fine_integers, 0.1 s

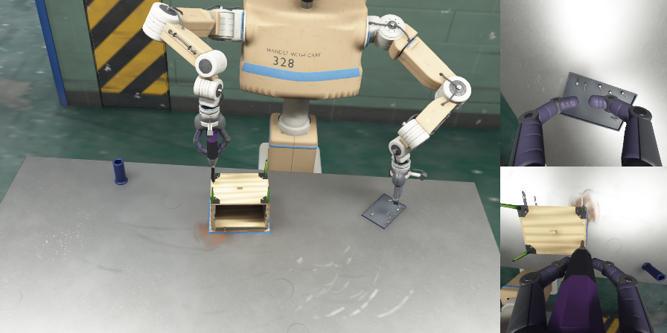R 384 -283 285, 0 1 -100, 7 -100 -1, 26, tips 0 -26 146, 0 17 146. L 323 364 52, 5 13 -99, 94 -33 0, 13, tips 0 15 130, 0 -15 131. Base. Camera 1726 -138 1416, -75 -1 -66, -4 100 3
38371,-28302,28499,-31250,-1075,3,2627,0,-2553,14568,0,1734,14593,32300,36382,5219,-24947,-17669,-1740,1290,0,1497,13001,0,-1453,13051,0,0,0

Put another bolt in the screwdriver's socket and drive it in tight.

38195,-28198,28593,-31243,-1086,-2,1155,0,214,13387,0,-2009,12387,32275,36401,5222,-24943,-17666,-1738,1258,0,1478,13009,0,-1376,13044,2,8,0
